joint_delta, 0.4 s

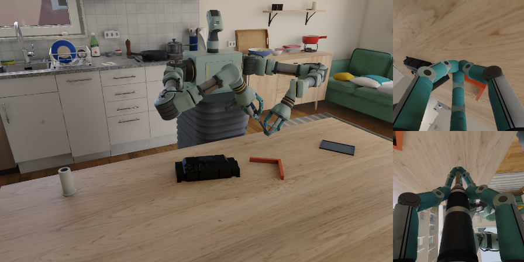R joints 78 30 -61 117 -115 95 92, 425 12 186, 0 58 -81, -81 48 34, 23, tips 0 -21 146, 18 9 145, -16 8 144. L joints 85 50 -93 119 -98 62 138, 426 89 79, 0 -58 -81, 0 81 -58, 0, tips 0 7 147, 5 -3 146, -5 -3 146. Torso joints 254. Base. Camera 1375 -708 625, -83 38 -41, 42 91 -1

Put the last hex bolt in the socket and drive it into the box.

R494510500507500497496485t502523488i474480480m519488487 L500500500500500500500514t500483490i479511484m519512486 B500500500
